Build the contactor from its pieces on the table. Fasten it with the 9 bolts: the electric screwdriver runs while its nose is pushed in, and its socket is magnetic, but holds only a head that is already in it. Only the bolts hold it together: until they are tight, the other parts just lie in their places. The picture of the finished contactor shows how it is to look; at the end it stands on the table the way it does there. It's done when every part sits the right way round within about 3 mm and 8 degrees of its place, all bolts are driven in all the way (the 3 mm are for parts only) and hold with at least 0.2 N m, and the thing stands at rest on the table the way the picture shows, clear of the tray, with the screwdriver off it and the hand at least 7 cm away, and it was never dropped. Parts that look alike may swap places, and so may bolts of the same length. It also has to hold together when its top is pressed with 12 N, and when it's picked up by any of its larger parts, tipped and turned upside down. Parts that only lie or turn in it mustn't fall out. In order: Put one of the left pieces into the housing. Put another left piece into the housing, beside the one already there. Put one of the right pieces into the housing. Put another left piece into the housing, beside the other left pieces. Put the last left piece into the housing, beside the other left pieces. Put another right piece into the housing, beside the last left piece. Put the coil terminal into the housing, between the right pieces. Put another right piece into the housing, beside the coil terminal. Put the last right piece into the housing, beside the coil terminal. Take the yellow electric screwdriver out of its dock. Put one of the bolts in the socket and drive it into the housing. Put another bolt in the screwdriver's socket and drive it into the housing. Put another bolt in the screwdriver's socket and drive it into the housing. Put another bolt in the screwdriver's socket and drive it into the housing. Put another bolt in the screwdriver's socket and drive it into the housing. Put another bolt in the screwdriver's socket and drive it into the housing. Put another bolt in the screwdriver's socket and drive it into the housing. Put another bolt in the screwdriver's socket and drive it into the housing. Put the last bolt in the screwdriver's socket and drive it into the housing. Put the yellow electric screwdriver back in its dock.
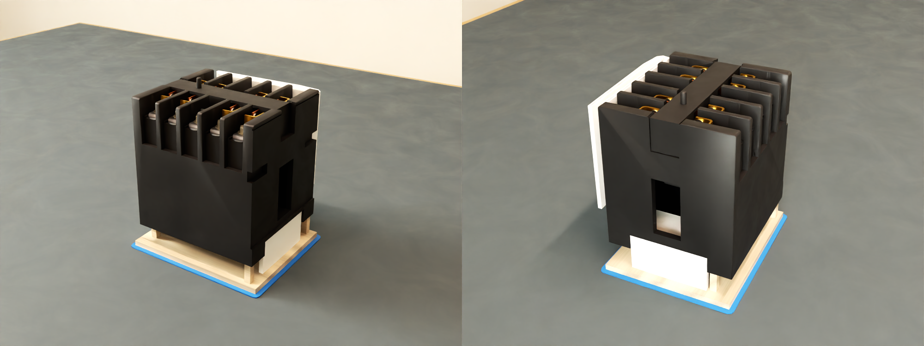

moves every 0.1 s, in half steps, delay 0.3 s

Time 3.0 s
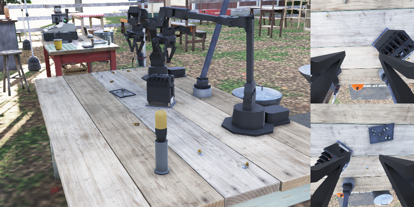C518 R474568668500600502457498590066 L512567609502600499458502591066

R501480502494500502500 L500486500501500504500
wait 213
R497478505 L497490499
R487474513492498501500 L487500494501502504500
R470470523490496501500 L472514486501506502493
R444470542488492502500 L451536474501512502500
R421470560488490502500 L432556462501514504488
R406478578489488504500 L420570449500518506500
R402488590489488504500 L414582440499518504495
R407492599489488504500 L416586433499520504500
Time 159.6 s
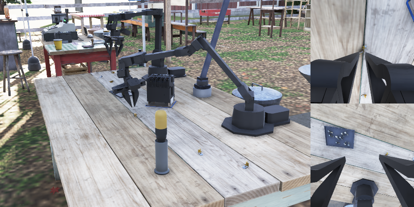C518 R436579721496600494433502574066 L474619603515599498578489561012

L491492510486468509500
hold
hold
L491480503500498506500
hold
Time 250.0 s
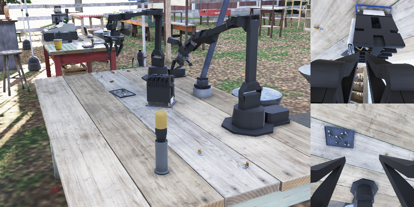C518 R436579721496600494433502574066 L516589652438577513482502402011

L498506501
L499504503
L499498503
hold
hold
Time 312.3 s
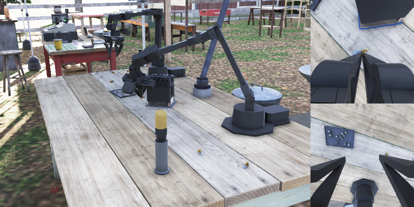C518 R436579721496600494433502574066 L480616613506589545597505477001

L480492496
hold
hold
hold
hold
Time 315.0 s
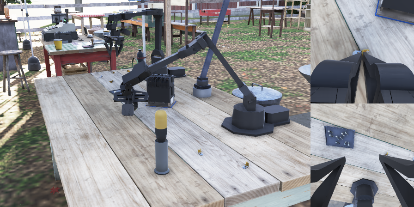C518 R436579721496600494433502574066 L475624606506582558600494499001

L498500507501502504508
hold
L498494507
hold
hold
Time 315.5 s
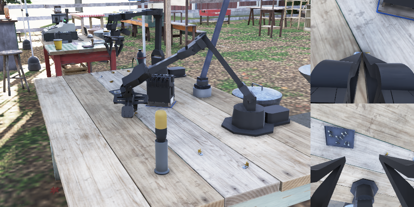C518 R436579721496600494433502574066 L475626606506582557600494498008

hold
hold
L499492509503502501505
hold
L499492509503502501497
hold
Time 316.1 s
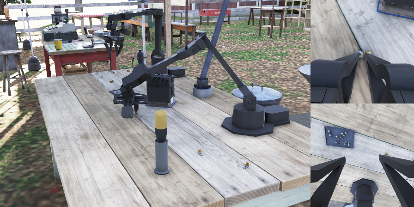C518 R436579721496600494433502574066 L475627606506582557600495498016

L496486508
hold
hold
hold
hold
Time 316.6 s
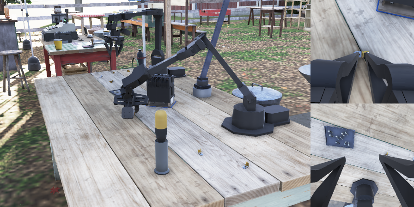C518 R436579721496600494433502574066 L475627606507581558600493497013

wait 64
L491474503500500506500
L484454495501498508500
L480432492498502513500
L482414491496508520500
L485404492490522533500
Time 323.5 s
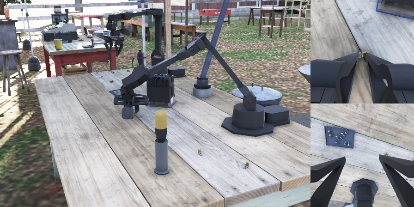C518 R436579721496600494433502574066 L475628606507581558600493497013

L492410494479542545500
L501426502470562554503
L508442510462578561500
L513456513455588562497
L510466509453594560500
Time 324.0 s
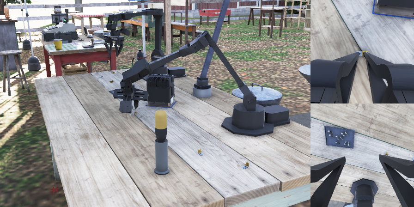C518 R436579721496600494433502574066 L475620604504586551599505484013

L504470507451598556500
L500472506452600552500
L499474509452598546500
L499480511453596541500
L500490513458586533500
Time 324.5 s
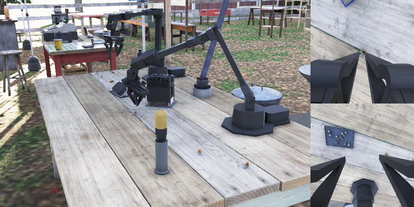C518 R436579721496600494433502574066 L477618606494597523564522426012

L501504510467570522500
L500508506477548514500
L497500503486526509500
L496496501
L497494503497506503500
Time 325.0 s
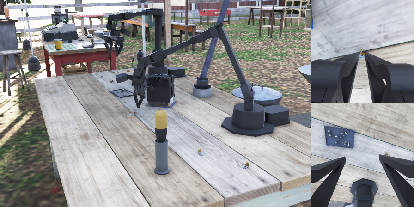C518 R436579721496600494433502574066 L478621607483598502507504400012

hold
hold
hold
hold
hold
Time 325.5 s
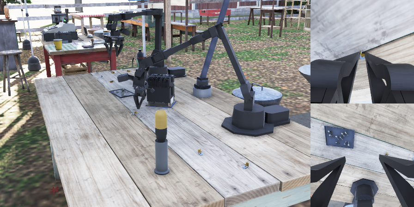C518 R436579721496600494433502574066 L478622607481598499500499400012

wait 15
L496490506501500504500
L490488508501494504500
L486492509502486506500
L485496511502480506500
L481498513503480508500
L481500513503486508500
L480500511
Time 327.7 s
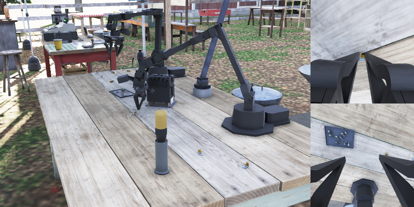C518 R436579721496600494433502574066 L478623607481598498506499400012

L482496510502496506500
L484492508
hold
hold
hold
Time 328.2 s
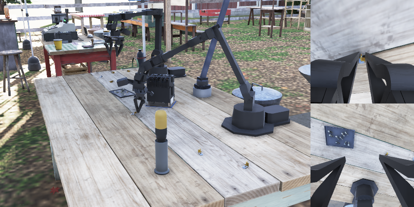C518 R436579721496600494433502574066 L477626607481598497513499401012

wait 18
L487482506502500506489
L489482506
hold
hold
hold
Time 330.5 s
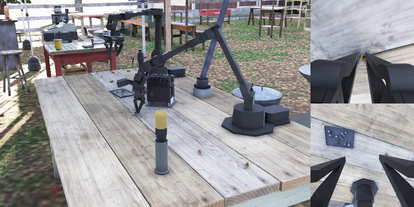C518 R436579721496600494433502574066 L477627607481598497513499401003

hold
hold
hold
hold
hold
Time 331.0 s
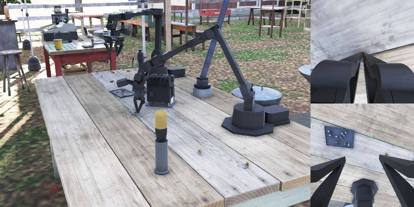C518 R436579721496600494433502574066 L477627608481598497513499401002

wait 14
L489474506
L485454507503498509500
L484430510506494513500
L484400516510488516500
L482370523513476521500
L486346532519462525500
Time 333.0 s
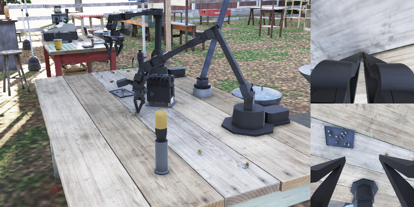C518 R436579721496600494433502574066 L478626607482598496514499401002

L491340541526448527500
L497342547530434526500
L506358551534420520500
L515380552538406513500
L522398554541396507500
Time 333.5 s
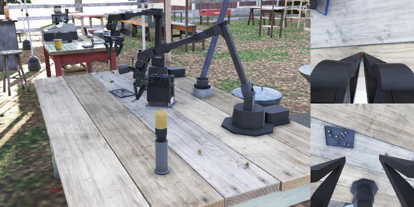C518 R436579721496600494433502574066 L477607612473596500541511410002

L526410552539390504500
L530416551539388504500
L532418550539388502500
L534418550539388504500
L537418549539386502500
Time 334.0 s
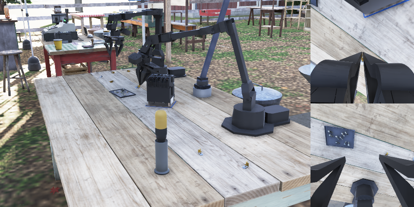C518 R436579721496600494433502574066 L482595620472596501590526465002

L539418548537386502500
L541420545537384502500
L542422543535384503500
L542426543535384503500
L543434540532384502500
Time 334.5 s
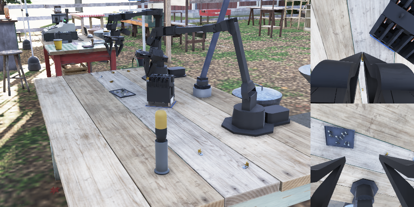C518 R436579721496600494433502574066 L490587629475597500585521549002

L541454541527384499500
L541468541522384497500
L539476542520384497500
L539484542516382497500
L539484542515382499500
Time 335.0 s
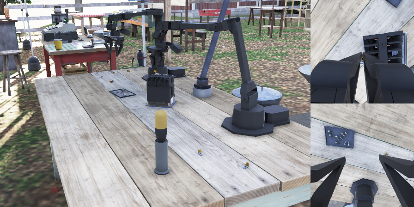C518 R436579721496600494433502574066 L499582636479598498519506598002

L541484541513382500500
L543484538509382503500
L544488536508382506500
L543494534504386507500
L541500533500398506500
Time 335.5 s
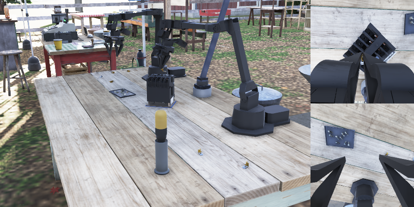C518 R436579721496600494433502574066 L507583643487599491438499579002

L530504528500420506500
L522500520499444504500
hold
L501488508501486504500
L498484507
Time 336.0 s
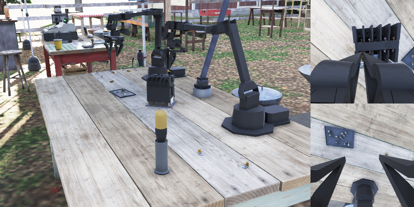C518 R436579721496600494433502574066 L515586648494598483403498523002

hold
hold
hold
hold
hold
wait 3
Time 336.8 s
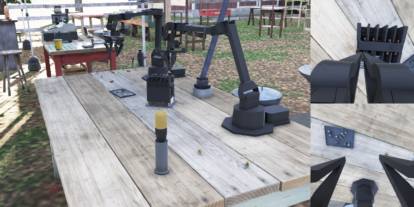C518 R436579721496600494433502574066 L515586648495598482401498517002

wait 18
L499482504504500505500
L501482504503500508500
L501482504501498510500
L503486503502498512500
L506494504501500510500
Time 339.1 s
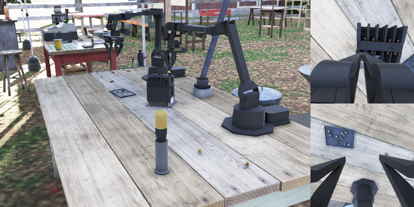C518 R436579721496600494433502574066 L515586648494598482401498517002

L503504503501500508500
L501510504
L501514502501500504500
L501514502
L503508501501500502500
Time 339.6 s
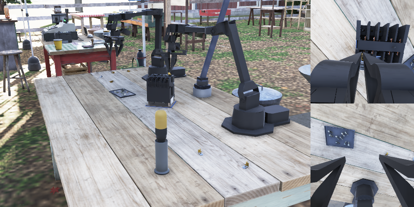C518 R436579721496600494433502574066 L516590649491598480402494516002

hold
hold
hold
hold
hold
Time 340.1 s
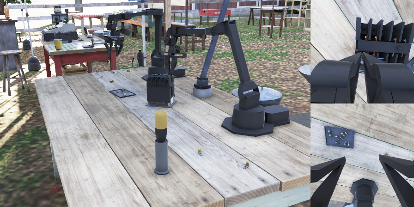C518 R436579721496600494433502574066 L516593649491597480402494516002

hold
hold
hold
hold
hold
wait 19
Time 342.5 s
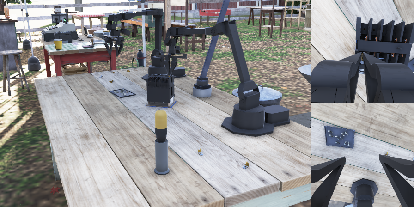C518 R436579721496600494433502574066 L516593649491597479402494516002

hold
hold
hold
hold
L501492502501500502515
L501492502501500502507
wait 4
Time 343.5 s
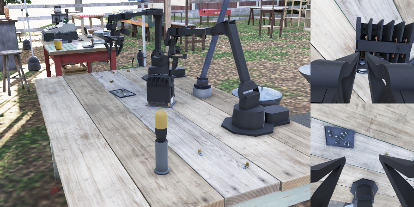C518 R436579721496600494433502574066 L516593649491597479402495516008

L499490504503500503500
L497484505
L496472506506500504500
L496452506506502506500
L496436506509502508500
L497432505
L497436505
hold
L497452505
